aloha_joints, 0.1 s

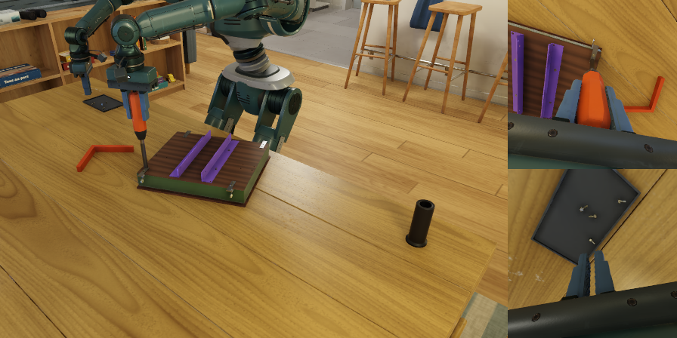R joints 70 79 -92 96 -96 69 -120, 395 -458 57, 0 1 -100, 67 75 1, 8. L joints 105 19 -118 59 -65 79 -119, 597 168 214, 0 0 -100, 46 -89 0, 30. Torso joints 388. Base. Camera 1159 1033 661, -65 -55 -52, -65 76 0
[1.839, 0.339, -2.067, 1.024, -1.135, 1.372, -2.083, 0.28, 1.218, 1.379, -1.603, 1.684, -1.682, 1.201, -2.087, 0.07, 0.388, 0.000, 0.000, 0.000]

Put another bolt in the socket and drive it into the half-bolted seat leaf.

[1.832, 0.337, -2.069, 1.022, -1.138, 1.366, -2.083, 0.01, 1.218, 1.378, -1.603, 1.682, -1.682, 1.202, -2.088, 0.08, 0.388, 0.000, 0.000, 0.000]
